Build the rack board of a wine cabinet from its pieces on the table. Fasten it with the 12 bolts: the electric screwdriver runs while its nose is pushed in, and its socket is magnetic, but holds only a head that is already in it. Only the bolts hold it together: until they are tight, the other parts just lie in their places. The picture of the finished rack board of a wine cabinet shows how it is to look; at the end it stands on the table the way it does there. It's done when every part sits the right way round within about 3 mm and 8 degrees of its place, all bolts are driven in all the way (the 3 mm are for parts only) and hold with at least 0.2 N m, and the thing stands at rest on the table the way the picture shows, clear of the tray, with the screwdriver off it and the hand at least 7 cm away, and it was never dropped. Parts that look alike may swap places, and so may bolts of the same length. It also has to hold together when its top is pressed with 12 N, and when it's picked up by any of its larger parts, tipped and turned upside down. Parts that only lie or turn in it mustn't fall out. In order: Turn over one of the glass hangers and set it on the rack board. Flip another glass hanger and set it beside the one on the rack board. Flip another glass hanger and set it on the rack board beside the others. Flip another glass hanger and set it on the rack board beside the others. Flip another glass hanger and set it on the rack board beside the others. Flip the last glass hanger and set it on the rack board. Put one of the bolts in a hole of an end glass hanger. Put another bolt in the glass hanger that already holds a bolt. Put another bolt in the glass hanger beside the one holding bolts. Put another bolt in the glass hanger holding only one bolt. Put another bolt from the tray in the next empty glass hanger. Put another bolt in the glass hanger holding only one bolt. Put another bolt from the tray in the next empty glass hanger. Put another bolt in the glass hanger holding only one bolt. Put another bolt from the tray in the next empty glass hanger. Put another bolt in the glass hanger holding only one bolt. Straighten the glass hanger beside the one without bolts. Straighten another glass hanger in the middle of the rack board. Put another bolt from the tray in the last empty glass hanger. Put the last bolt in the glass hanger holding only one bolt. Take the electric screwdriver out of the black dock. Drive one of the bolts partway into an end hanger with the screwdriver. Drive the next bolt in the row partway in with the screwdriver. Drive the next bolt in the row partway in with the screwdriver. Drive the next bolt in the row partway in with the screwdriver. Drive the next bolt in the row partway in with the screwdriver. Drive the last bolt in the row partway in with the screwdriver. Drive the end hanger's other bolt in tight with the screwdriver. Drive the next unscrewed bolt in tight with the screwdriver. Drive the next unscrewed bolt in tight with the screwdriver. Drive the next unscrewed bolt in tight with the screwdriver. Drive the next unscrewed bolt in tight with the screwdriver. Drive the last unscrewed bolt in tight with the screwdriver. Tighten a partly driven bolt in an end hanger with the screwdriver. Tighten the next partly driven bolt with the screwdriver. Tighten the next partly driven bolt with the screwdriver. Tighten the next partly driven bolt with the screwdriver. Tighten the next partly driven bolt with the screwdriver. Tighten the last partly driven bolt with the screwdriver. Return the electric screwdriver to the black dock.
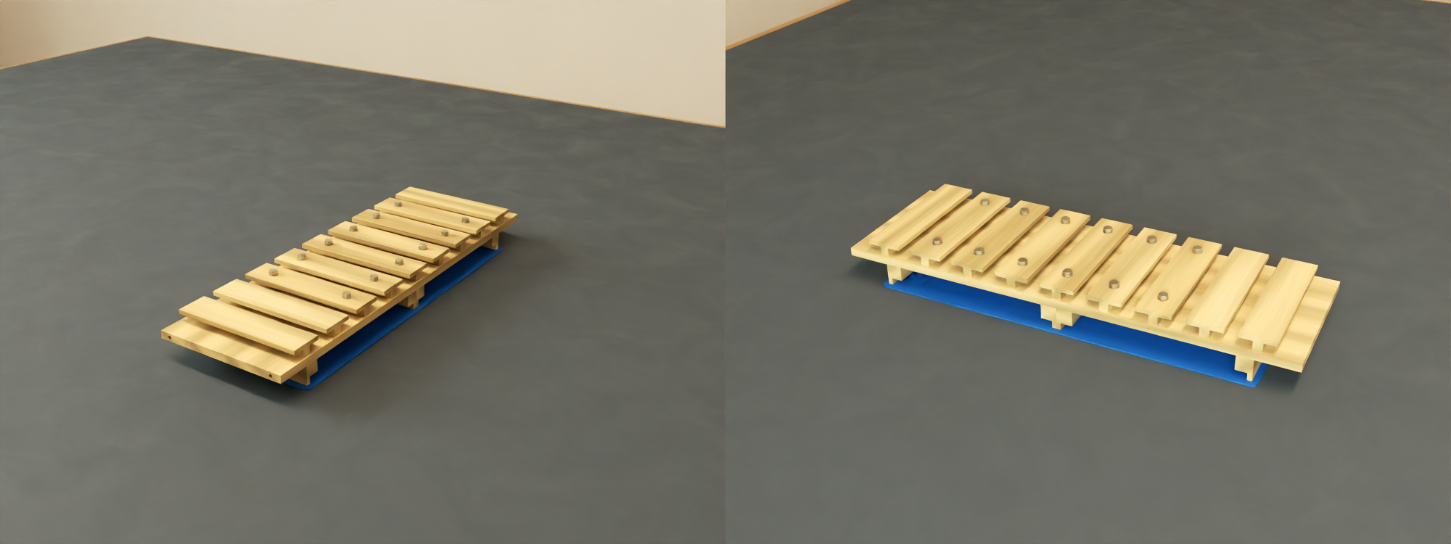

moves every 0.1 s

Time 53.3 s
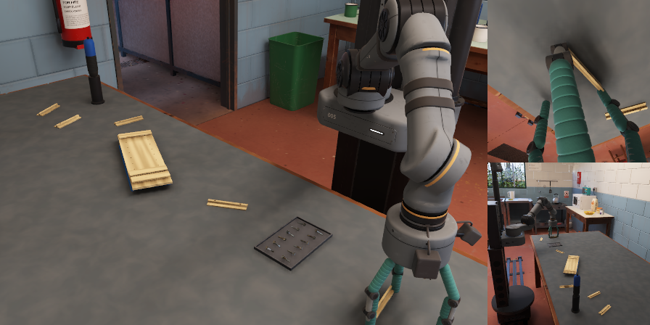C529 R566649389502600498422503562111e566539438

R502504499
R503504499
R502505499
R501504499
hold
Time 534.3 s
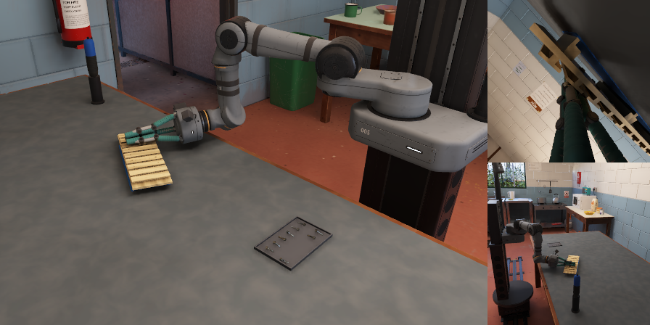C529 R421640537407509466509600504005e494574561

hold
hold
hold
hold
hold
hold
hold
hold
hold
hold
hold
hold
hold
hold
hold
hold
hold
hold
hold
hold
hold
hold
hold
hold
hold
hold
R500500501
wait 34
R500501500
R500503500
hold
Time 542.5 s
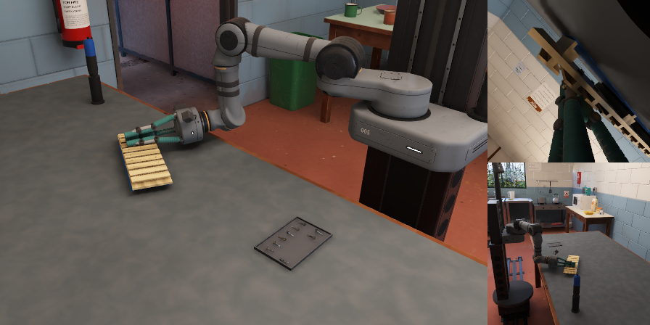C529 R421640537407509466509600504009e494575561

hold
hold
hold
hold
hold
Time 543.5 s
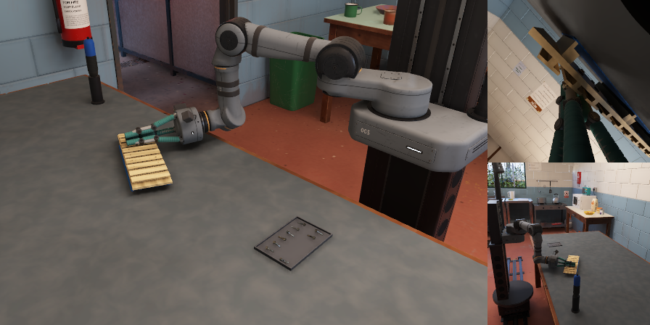C529 R421640537407509466508600504009e494575561

hold
hold
R500500500
hold
hold
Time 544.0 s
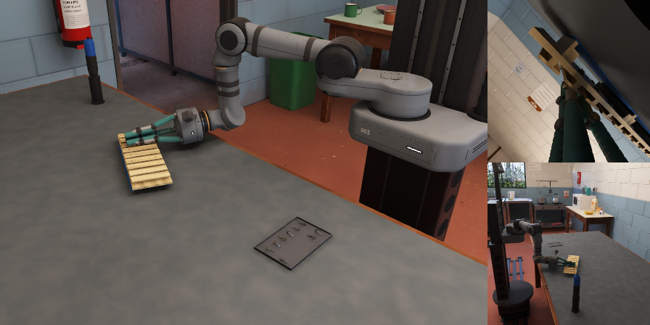C529 R421640537407509466508600504009e494575561

hold
hold
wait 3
R500500500500500500503
hold
hold
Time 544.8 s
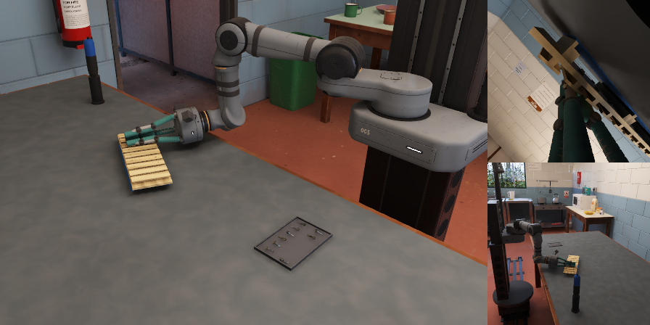C529 R421640537407509466508600504012e494575561

hold
hold
hold
hold
hold
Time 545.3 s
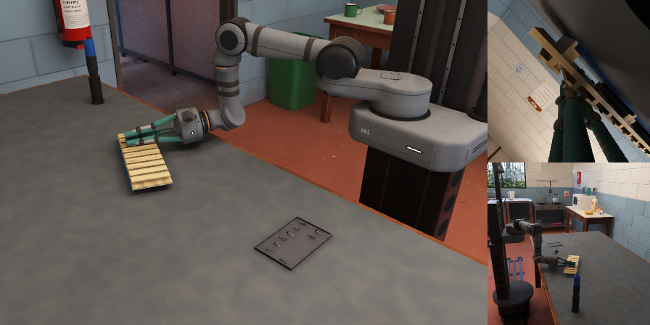C529 R421640537407509466508600504012e494575561

hold
hold
hold
hold
hold
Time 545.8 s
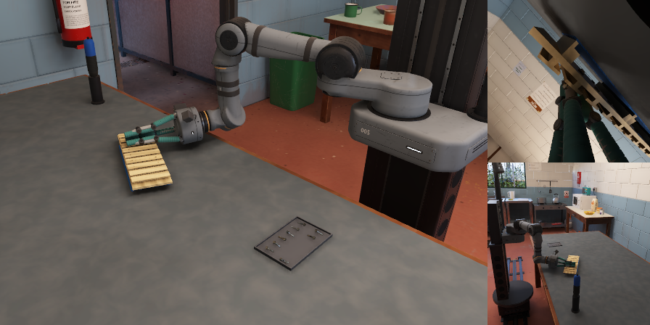C529 R421640537407509466508600504012e494575561

hold
hold
hold
hold
hold
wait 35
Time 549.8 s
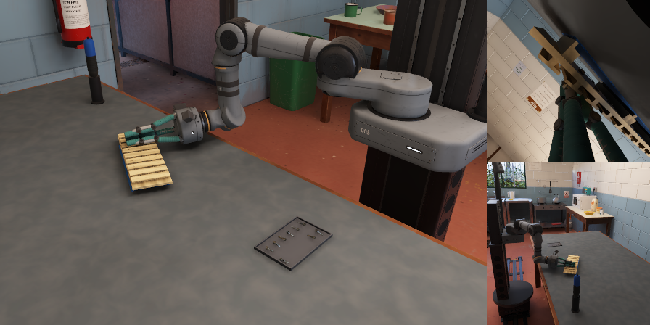C529 R421640537407509466508600504012e494575561

R500498500
R501495499
R504492497501498499500
R509491493502496497503
R518493488502492494503
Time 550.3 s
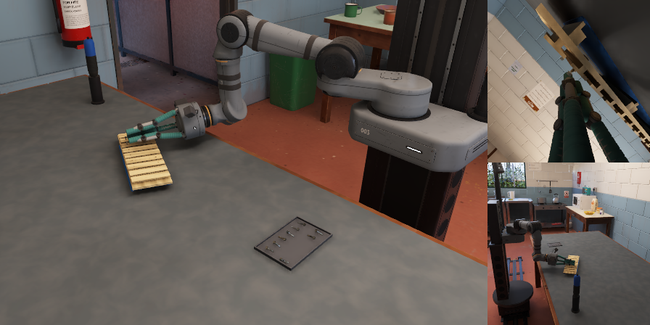C529 R424637535408513462511599506015e495570561

R526495482503488492503
R531497478505484491496
R535498473506481490500
R539499470507480490500
R541499468508480490500
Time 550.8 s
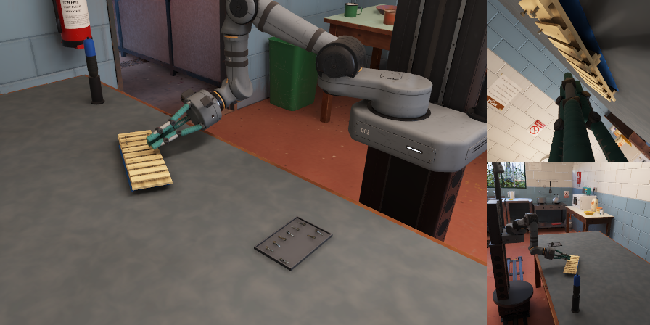C529 R442635522427533440524595522011e501554564

R540499468509480490500
R538499470510480491500
R538499470510480491500
R538499469510480492500
R537499468511480493500
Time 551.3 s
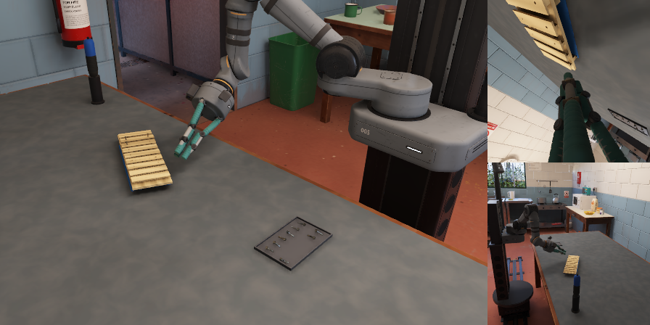C529 R462634506458554427526584548011e507539555

R537500467512480494500e512478471
R537499467512480495500
R539498467512480495500
R539498466513480496500
R539498465513480497500
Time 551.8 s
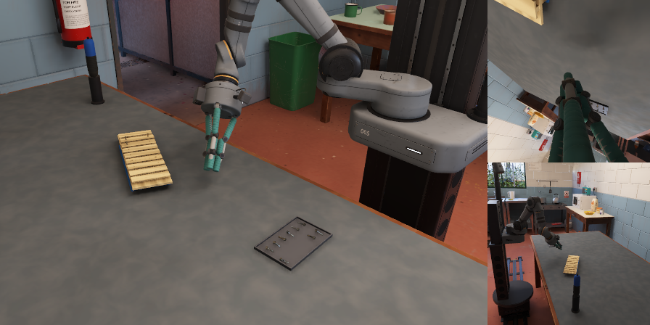C529 R483634488489573433510568572011e514527538

R539497466513480499500
R539498467513480499500
R539500468513480500500
R539501469513481501500
R539500468512481502500
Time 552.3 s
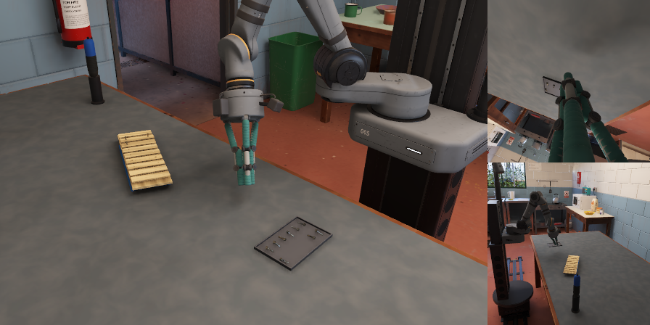C529 R504633471509587452481549585011e525518516

R540500467512480503500
R540500468512480503500
R540499469512481504500
R539500470512482506500
R538501469511482506500
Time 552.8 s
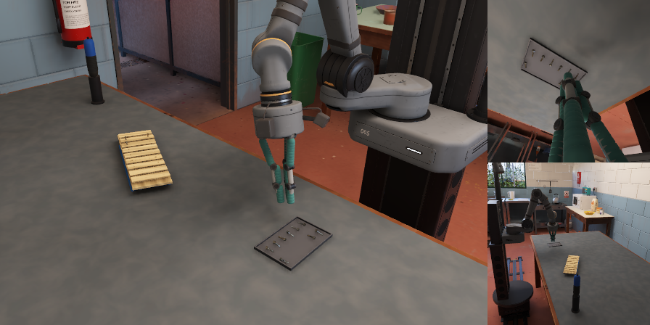C529 R525633454513596477448526581011e540514495

R533501471509483506500
R527501475508486505500
R521501482506490504500
R515500488503493503500
R507499495
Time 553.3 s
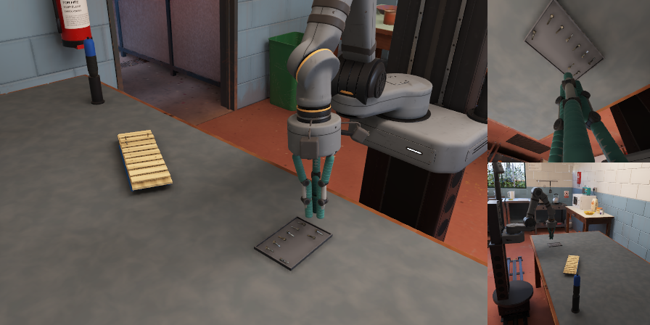C529 R537634444508599490430513571011e550513481

R502499499500499500500
R500500500
hold
hold
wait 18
R500501500
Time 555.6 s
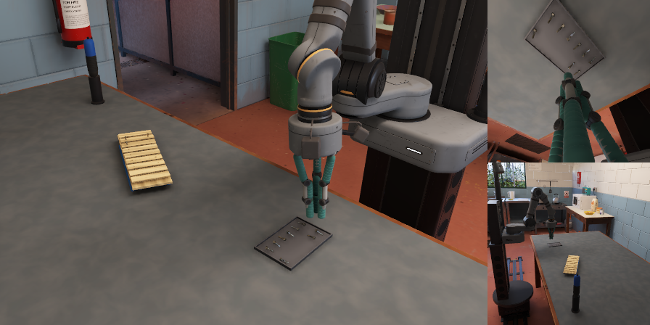C529 R537633444509599490430513571011e551513481

R499509499
R498518499501499500500
R497526498
R497529498500499500500
R498524500
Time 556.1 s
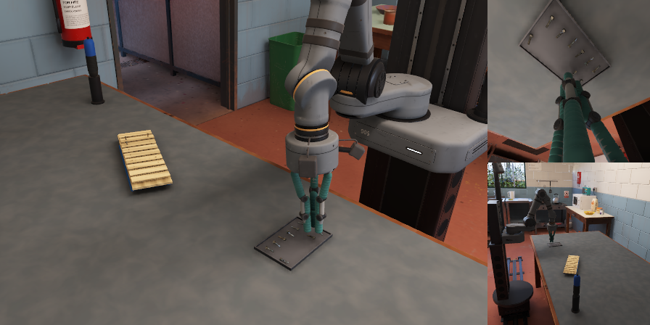C529 R536644443509599492430513570011e544518472

R500514501
R501507500
R501505500
hold
hold
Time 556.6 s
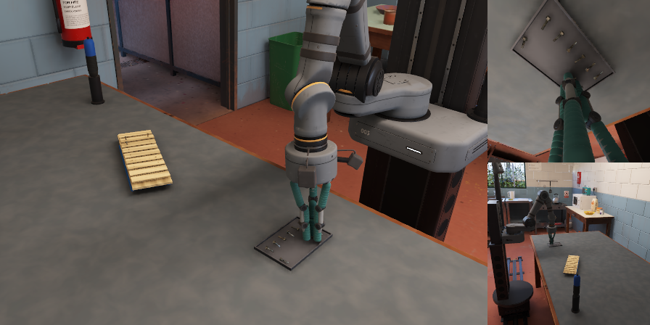C529 R536648443509599491429513570011e542520469

hold
hold
hold
hold
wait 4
R500499499
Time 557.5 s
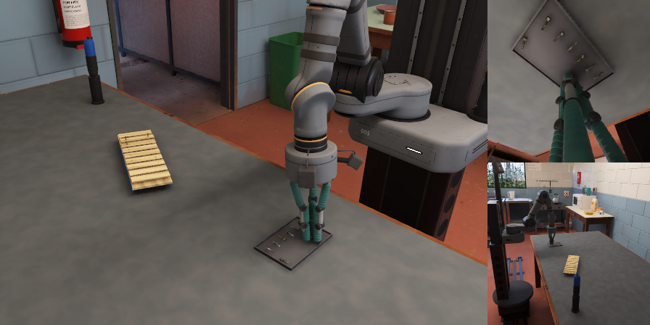C529 R536648443509599491429512570011e542520469

R501495499
R501485499
R502473499
R502469499
R501472500
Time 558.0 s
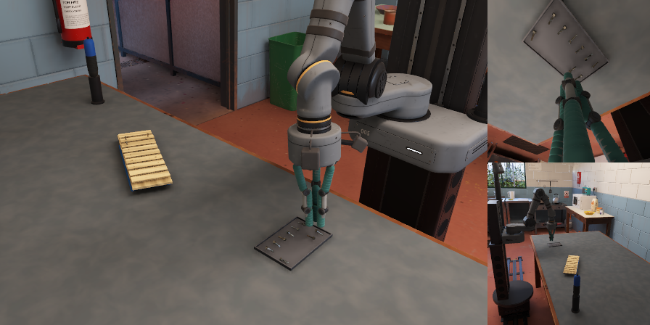C529 R537637443509599491429513570011e548515476

R500481500
hold
R500499500
hold
hold
hold
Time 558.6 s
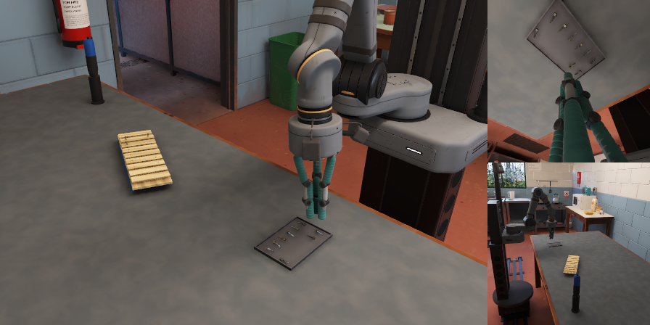C529 R537633443509599491429513570011e551513479

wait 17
R500504500
R500516501500502499500
R500525501500504499500
R500528501500505500500
R500523501499504500500
